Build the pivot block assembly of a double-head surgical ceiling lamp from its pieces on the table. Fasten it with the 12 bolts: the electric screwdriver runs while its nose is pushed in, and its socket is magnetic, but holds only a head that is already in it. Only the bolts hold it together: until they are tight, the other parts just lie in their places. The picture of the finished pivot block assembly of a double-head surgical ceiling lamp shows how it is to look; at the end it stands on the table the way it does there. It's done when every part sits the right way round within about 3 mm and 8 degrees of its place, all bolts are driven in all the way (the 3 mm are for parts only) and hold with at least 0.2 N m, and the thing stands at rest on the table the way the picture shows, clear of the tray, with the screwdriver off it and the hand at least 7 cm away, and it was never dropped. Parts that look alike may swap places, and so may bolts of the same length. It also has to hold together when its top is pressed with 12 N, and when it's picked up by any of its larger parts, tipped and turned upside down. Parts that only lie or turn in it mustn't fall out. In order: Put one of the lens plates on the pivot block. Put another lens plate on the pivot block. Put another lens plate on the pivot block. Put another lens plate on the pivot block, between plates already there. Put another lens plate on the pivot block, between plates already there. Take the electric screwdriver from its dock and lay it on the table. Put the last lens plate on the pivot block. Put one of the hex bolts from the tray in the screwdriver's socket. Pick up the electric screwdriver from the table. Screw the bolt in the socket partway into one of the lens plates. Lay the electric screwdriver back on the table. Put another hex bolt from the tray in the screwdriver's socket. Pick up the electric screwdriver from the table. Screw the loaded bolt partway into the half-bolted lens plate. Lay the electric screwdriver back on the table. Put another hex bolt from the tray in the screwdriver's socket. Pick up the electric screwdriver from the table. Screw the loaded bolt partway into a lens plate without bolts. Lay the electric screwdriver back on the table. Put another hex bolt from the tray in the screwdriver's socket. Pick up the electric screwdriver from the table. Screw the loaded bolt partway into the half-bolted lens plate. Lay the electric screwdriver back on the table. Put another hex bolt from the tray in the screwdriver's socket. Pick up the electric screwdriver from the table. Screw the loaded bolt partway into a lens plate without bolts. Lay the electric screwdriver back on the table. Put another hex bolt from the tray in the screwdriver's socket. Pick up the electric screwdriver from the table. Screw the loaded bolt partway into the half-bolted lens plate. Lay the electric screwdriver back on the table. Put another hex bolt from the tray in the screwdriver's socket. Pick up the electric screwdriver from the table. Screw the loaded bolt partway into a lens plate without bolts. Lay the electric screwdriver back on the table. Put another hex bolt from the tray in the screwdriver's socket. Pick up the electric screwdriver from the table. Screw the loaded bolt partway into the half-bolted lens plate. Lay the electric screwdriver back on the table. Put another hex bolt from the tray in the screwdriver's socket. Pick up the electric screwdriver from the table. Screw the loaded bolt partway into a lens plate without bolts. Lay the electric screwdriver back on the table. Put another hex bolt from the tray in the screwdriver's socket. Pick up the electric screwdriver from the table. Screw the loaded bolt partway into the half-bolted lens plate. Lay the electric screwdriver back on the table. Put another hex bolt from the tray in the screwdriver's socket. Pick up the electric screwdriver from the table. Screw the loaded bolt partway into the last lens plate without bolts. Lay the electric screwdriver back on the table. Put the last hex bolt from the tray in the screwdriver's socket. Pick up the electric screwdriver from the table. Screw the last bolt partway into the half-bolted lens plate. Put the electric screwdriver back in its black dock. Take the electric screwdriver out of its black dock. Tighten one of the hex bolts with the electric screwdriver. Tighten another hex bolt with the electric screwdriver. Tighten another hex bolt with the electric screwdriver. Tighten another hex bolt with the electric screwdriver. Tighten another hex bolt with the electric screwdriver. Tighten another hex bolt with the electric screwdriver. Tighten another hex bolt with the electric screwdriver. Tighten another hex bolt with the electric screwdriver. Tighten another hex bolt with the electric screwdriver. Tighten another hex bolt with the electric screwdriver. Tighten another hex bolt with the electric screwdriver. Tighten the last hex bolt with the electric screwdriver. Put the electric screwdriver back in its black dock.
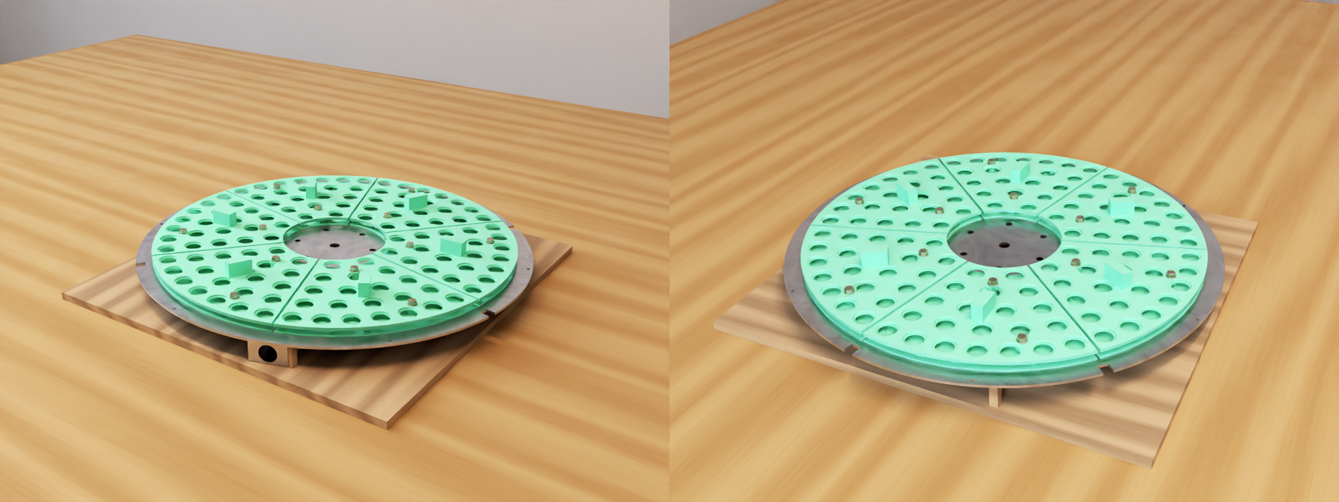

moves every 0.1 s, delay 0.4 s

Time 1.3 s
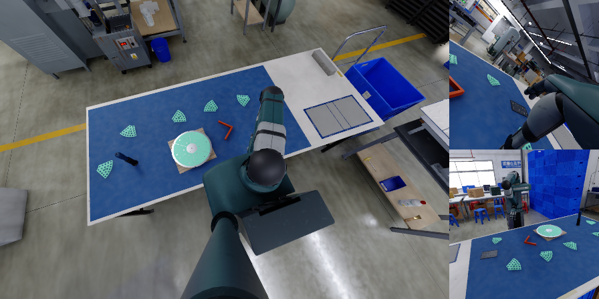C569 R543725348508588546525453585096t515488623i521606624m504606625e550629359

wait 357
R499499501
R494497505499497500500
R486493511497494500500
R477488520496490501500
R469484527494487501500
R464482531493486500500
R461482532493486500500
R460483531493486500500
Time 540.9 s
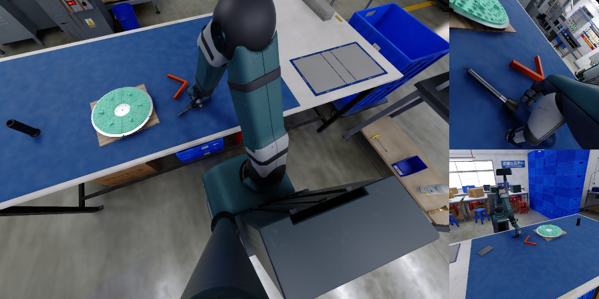C569 R463663381504600503442500582056t515511624i521582625m504582625e507537316

Rt501516497i500490498m500495499
Rt501524494i500484496m500492498
Rt501520495i500486497m500491498
Rt502522493i500484496m500491498
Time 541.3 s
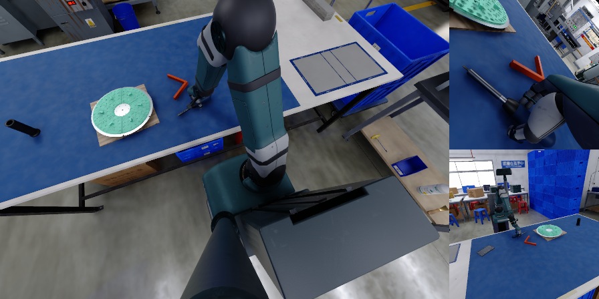C569 R463663381504600503442500582043t516517624i521575625m504576625e507537316

Ri499483495
Rt502523492i499482495m500492498
Rt502524492i499482495m500491498
Rt502525491i500481495
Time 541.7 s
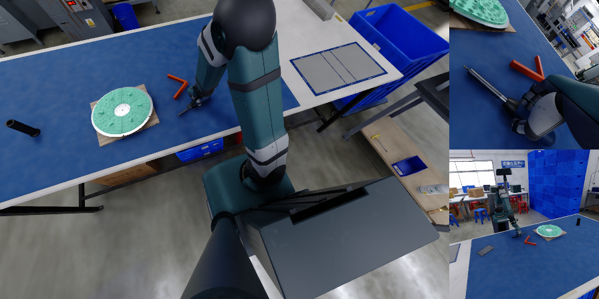C569 R464663381504600503442500582025t516529623i521569624m504570624e507537316

hold
hold
Rt502526491i499482494
hold
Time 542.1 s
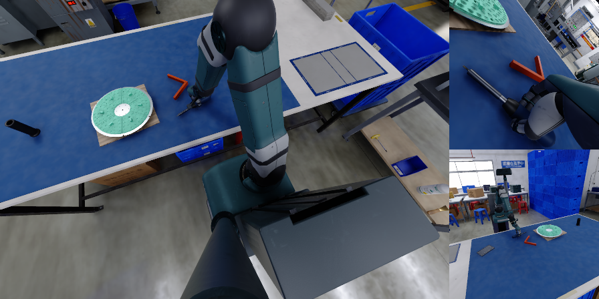C569 R463663381504600503442500582024t516528623i521567625m504568624e507537316

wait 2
R500500500
R500493500t502525491
R500484501
R498474501
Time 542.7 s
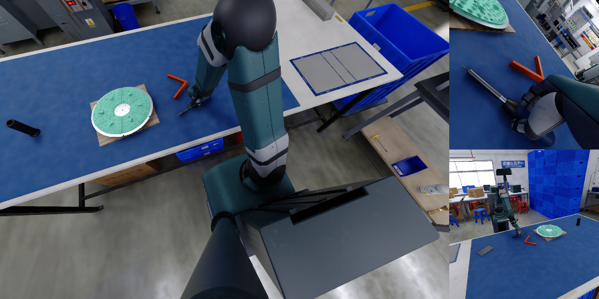C569 R463662381504600503442500582024t516528624i521567625m504568625e507537316

R495467501501498500500
R487466502504494499500i499483494
R479468504506490499500t503524491
R472473505508488498500
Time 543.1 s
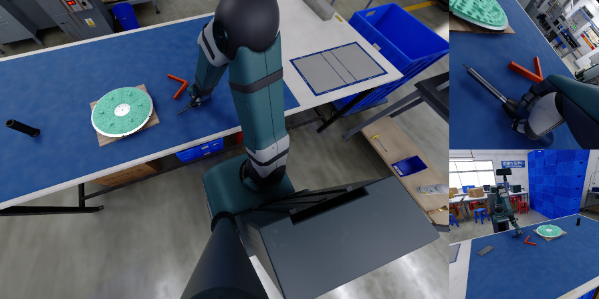C569 R463660381504600503442500582024t516528624i521567625m504568625e508535314

R466476506510486498500
R463479506511485498500t502525491
R463480506512484498500i500482494
R464481505514484498500
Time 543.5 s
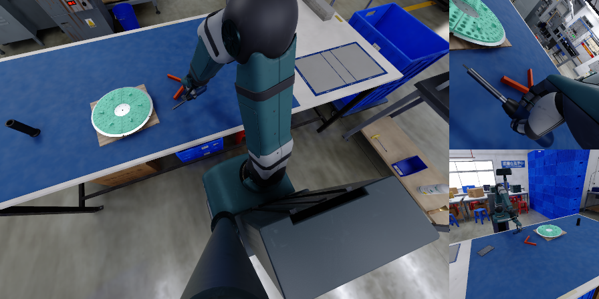C569 R458647382505600508436497577024t516528624i521567625m504568625e511532307

R464483503515484498500
R464484503515484498500i499483494
R465485502516485497500
R466486500517485498500t501524491
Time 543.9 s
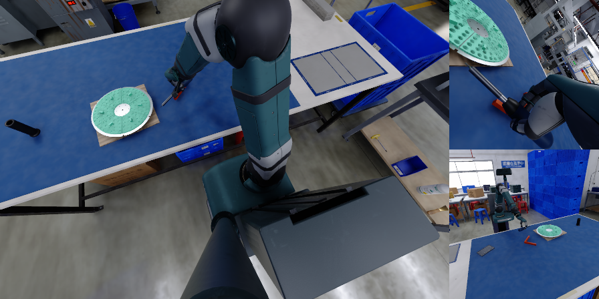C569 R444638386505597524421489560024t516528624i521567625m504567625e508532306

R466487499518485498500
R466489497518485498500
R466489497518486498500t501525491
R466490497519487498500
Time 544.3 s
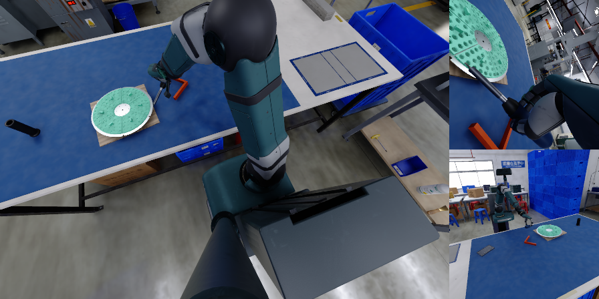C569 R429631389501589545409482537024t516528624i521567625m504567625e504533306

R465490497519487498500
R465491496519488498500
R465491495519489499500
R465492493519490499500
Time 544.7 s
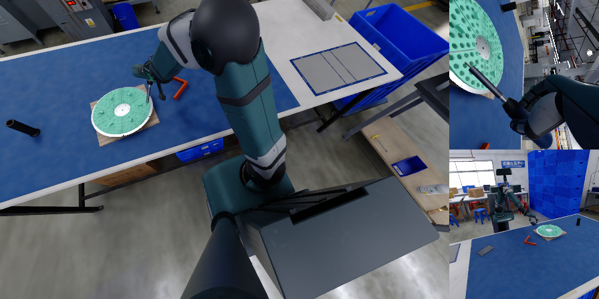C569 R415626390492575566403479512024t516528624i521567625m504567625e499536307

R465492492518490499500
R463492491518491499500
R463493491517492499500
R461495490517492500500
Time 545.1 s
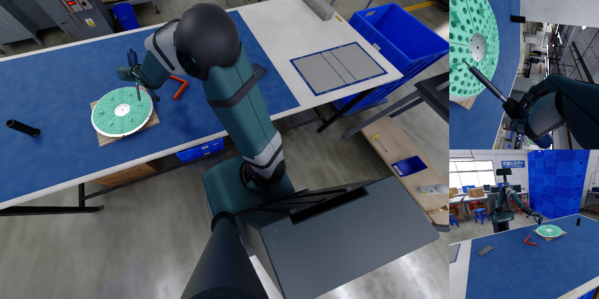C569 R399621389481554582402482489024t516528624i521567625m504567625e492539308

R460495489516493500500
R460495488515493500500
R461496487513494501500
R466501488511495501500
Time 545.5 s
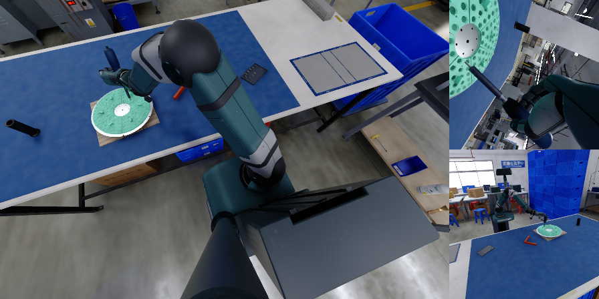C569 R384617387471533590404489473024t516528624i521567625m504567625e484545310

R472506490509496501500
R481513493506497500500
R489517496504498500500
R495518497
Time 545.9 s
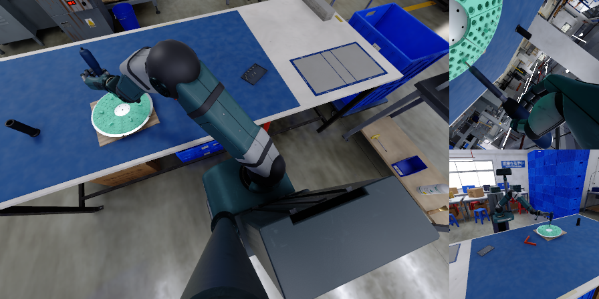C569 R367615383462513591408497462024t516528624i521567625m504567625e475553310

R498515499
R500508499
hold
hold
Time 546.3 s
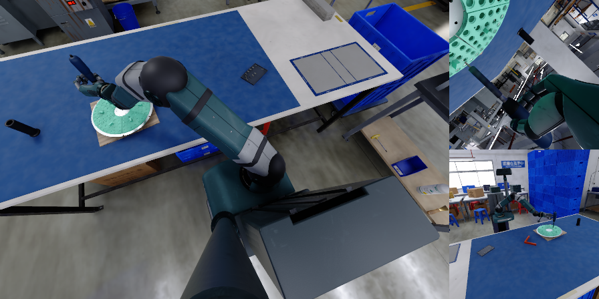C569 R358620381458504591409501458024t516528624i521567625m504567625e469561311

R501499500
hold
hold
hold
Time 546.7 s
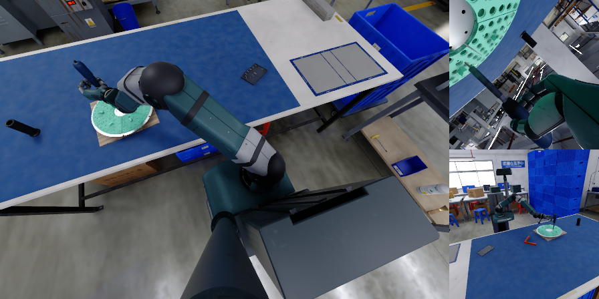C569 R357624380458503591409501458024t516528624i521567625m504567625e467563312

hold
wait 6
Rt500525491
hold
hold
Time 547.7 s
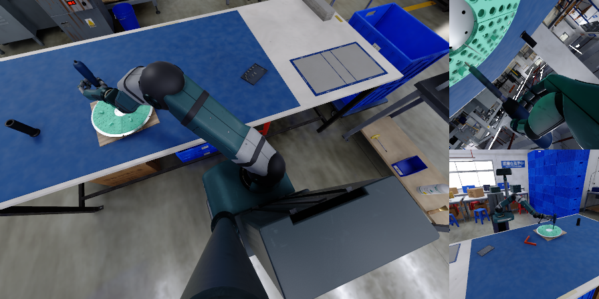C569 R358624380458504591409501458024t516528624i521567625m504567625e467563312

hold
Rt501525491
hold
Rm500491496
hold
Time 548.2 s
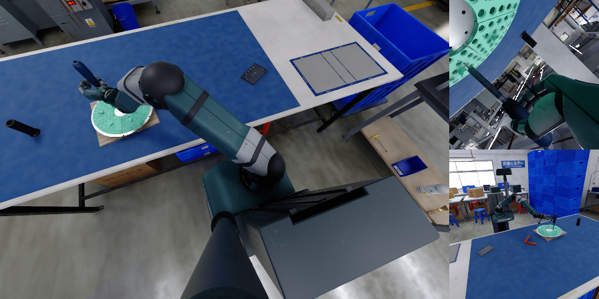C569 R358624380458504591409501458024t516528624i521567625m504567625e467563312

hold
hold
hold
Ri500482494
hold
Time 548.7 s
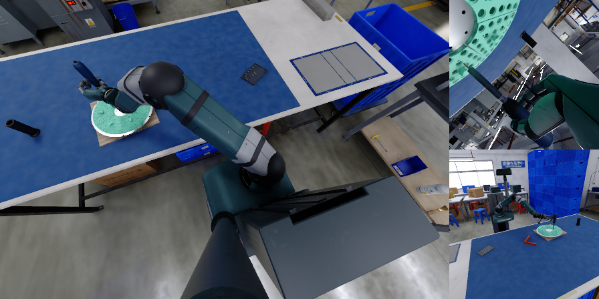C569 R358624380458504591409501458024t516528624i521567625m504567624e467563312

Rt501526491
Rm501491497
hold
Rt502526491
hold
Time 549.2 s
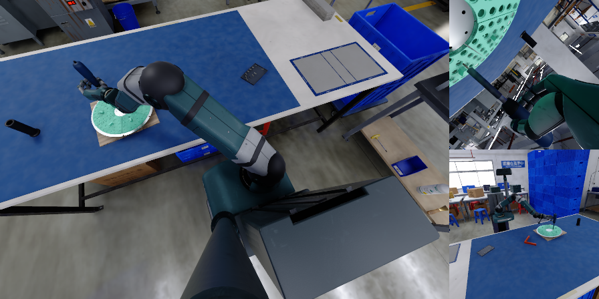C569 R358624380458504591409501458024t516528624i521567625m504567624e467563312

hold
Ri498483495
hold
Rt502525491
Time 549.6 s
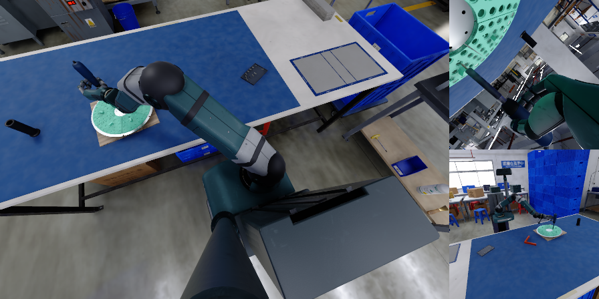C569 R358624380458504591409501458024t516528624i522566625m505568625e467563312

hold
Rm500492497
Rt501524492
Ri500483495
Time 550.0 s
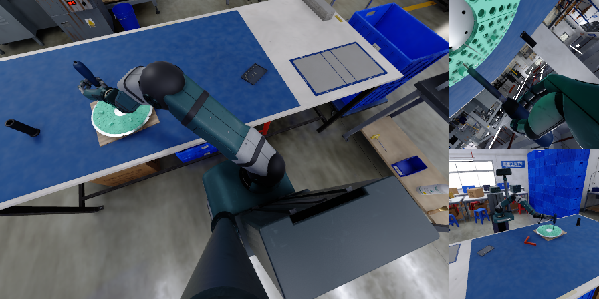C569 R358624380458504591409501458024t516528624i521567625m505567625e467563312

Rt501523492
Ri500484495
hold
hold
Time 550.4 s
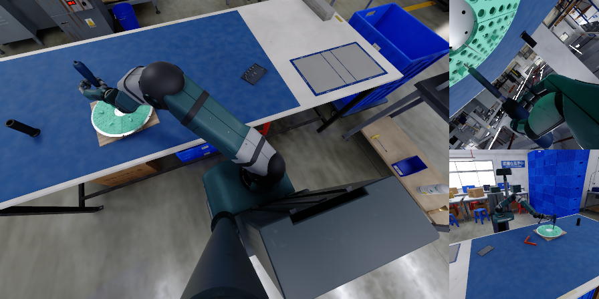C569 R358624380458504591409501458024t516528624i520567625m505567625e467563312

hold
Rt501522492
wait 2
Rt501523492
Rt502525491i499483494
hold
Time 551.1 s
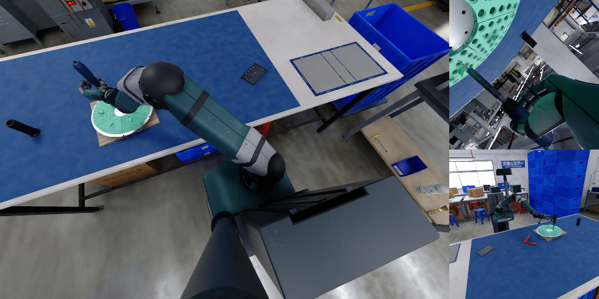C569 R358624380458504591409501458024t516528624i521567625m505567625e467563312

R500499500500500501500
R500500499501500501500
R500501499502500501500
R500501499502500501500
R500502499502500501500
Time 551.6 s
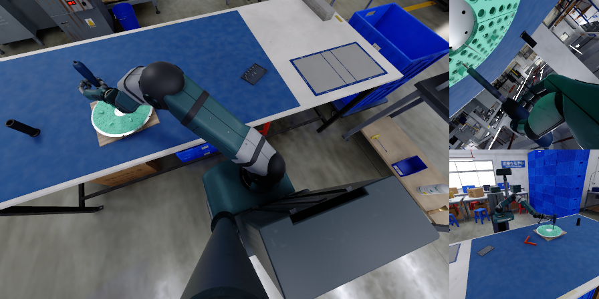C569 R358624380458503591409501458024t516528624i521567625m505567625e467563312

R500502499502500501500
R500502499502500501500
R500503500502500501500
R500503500
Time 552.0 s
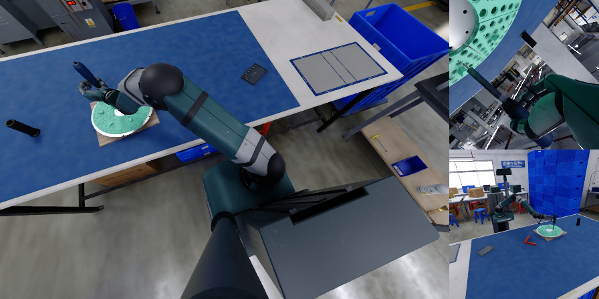C569 R357624380458501591409500458024t516528624i521567625m505567625e467564312

hold
hold
hold
hold
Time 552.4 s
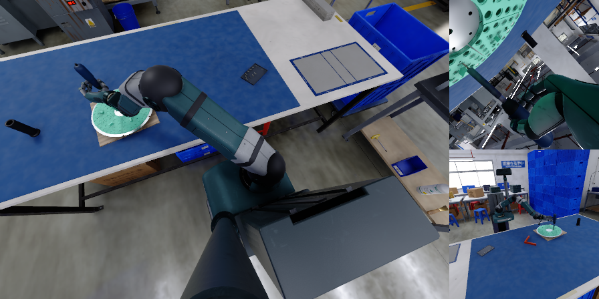C569 R357626380457498590410500457024t516528624i521567625m505567625e466566312

hold
hold
hold
hold
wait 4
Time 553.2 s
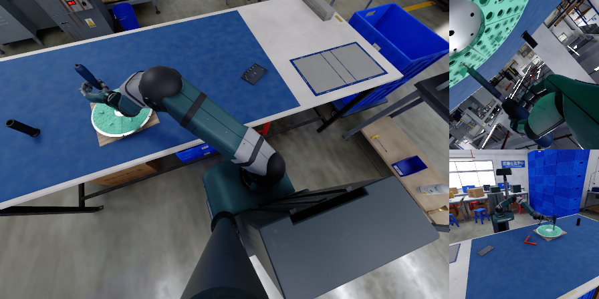C569 R357626380457498590410500457024t516528624i521567625m505567625e465566313

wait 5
R500500500
hold
R501500500
hold
hold
hold
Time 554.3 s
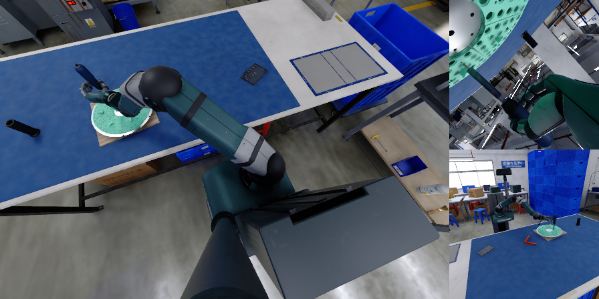C569 R357626380457498590410500457024t516528624i521567625m505567625e465566313

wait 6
R500500500
R500501500
R500503500
hold
hold
hold
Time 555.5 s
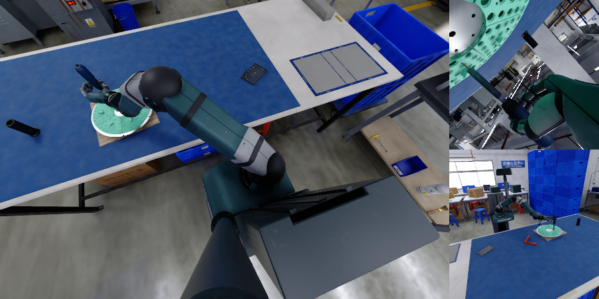C569 R357627380457498590409500457024t516528624i521567625m505567625e465566313

hold
hold
hold
hold
hold
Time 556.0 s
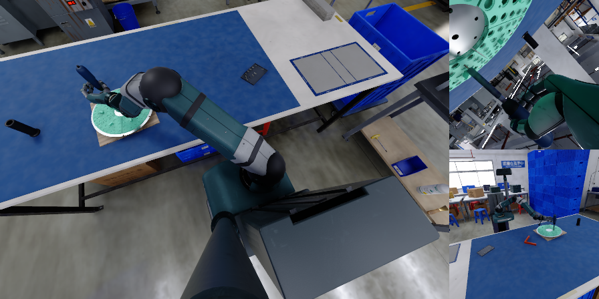C569 R357628380457498590410500457024t516528624i521567625m505567625e465567313

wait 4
R501499501
Rt503525491
Ri499482494
Rt502525491
hold
Rt501526491m500492497
hold
hold
Rt501525491
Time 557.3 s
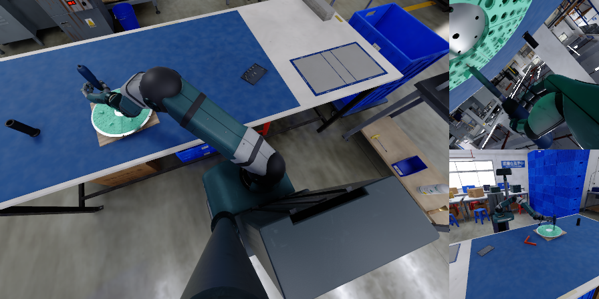C569 R357628380458498591409500458024t517528624i521567625m505567624e465567313

Ri499483494
Rm500493497
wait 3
Ri499482494
Rt500526491
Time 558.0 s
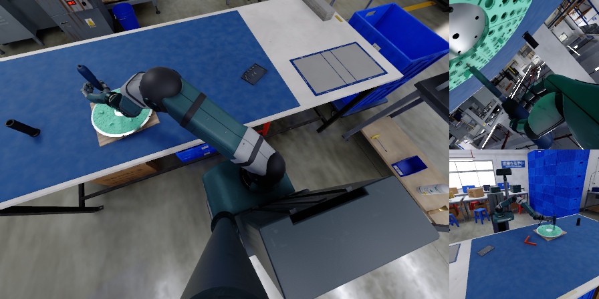C569 R357628380458498591409500458024t517528624i521567625m505567624e465567313

hold
hold
hold
hold
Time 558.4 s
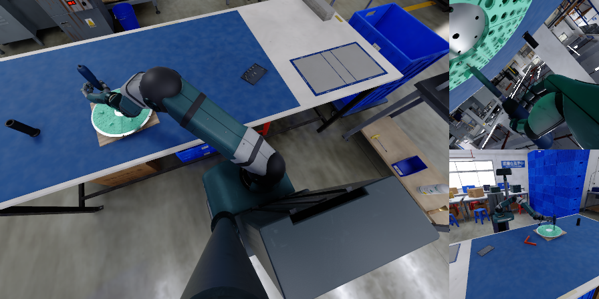C569 R357628380458498591409500458024t517528624i520567625m505567624e465567313

hold
hold
hold
hold
hold
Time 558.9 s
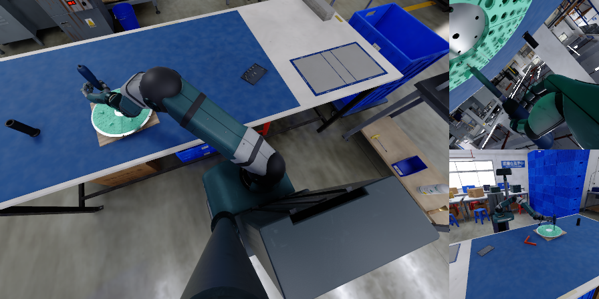C569 R357628380458498591409500458024t517528624i520567625m504567624e465567313

Rt500525491
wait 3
Rt500526491
hold
hold
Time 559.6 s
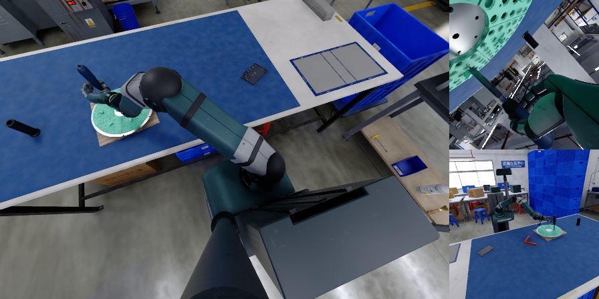C569 R357628380458498591409500458024t516528624i520567625m504567624e465567313

hold
hold
hold
hold
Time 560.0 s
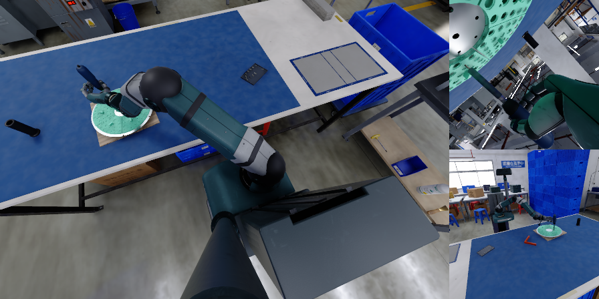C569 R357628380458498591409500458024t516528624i520567625m504567624e465567313

hold
hold
hold
hold
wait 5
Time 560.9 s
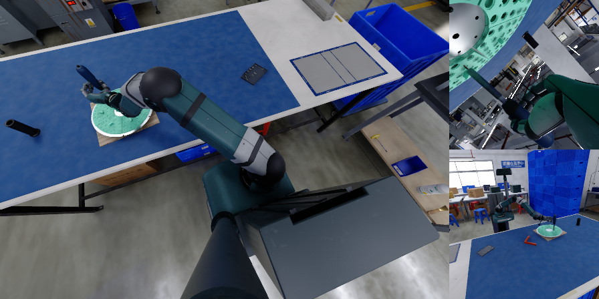C569 R357628380458498591409500458024t515528624i520566625m504567624e465567313

hold
Rt502526491
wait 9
Ri501482494
hold
hold
hold
hold
Ri498483494
hold
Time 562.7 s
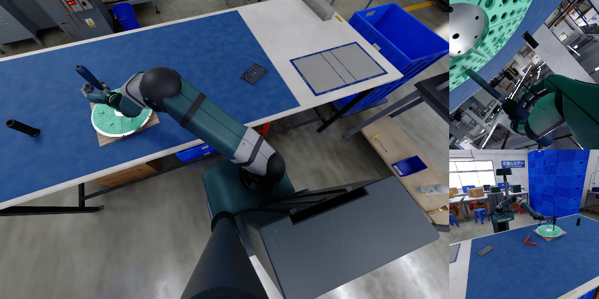C569 R357628380458498591409500458024t515528624i522566625m505567624e465567313

hold
hold
Ri500482494
hold
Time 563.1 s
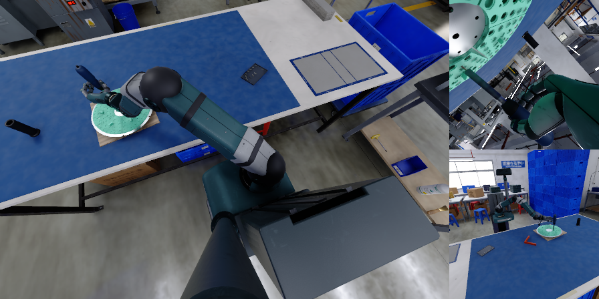C569 R357628380458498591409500458024t515528624i521566625m505568624e465567313

Rt502526491
hold
hold
Rt503526491
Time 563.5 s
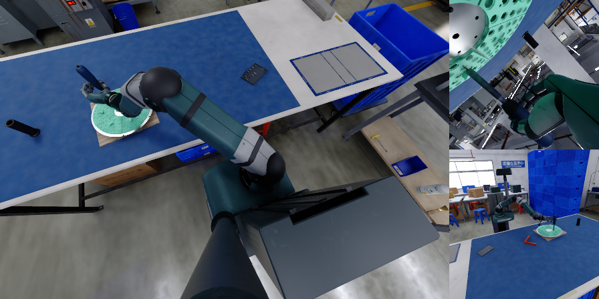C569 R357628380458498591409500458024t515528624i521566625m505567624e465567313

hold
hold
hold
Rm500492498
hold
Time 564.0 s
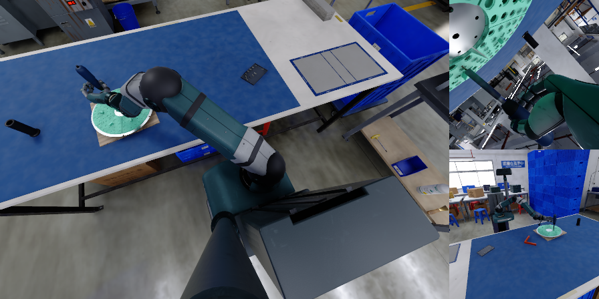C569 R357628380458498591409500458024t515528624i522566625m505568624e465567313

hold
hold
Rt502525491i499483494m500493497
hold
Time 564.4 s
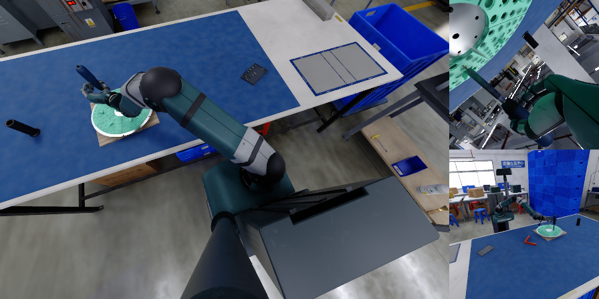C569 R357628380458498591409500458024t516528624i522566625m505567624e465567313

Rt502524491
Rt502524492
hold
Rt502525491
hold
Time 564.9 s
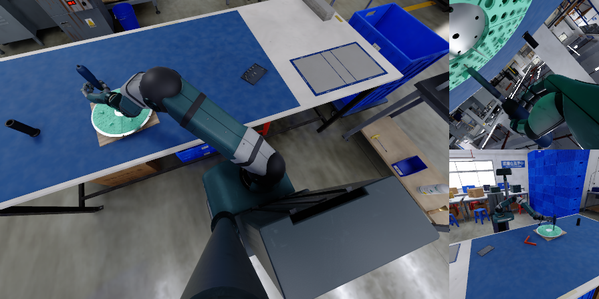C569 R357628380458498591409500458024t516528624i522566625m505567625e465567313

hold
hold
hold
hold
Ri498483494
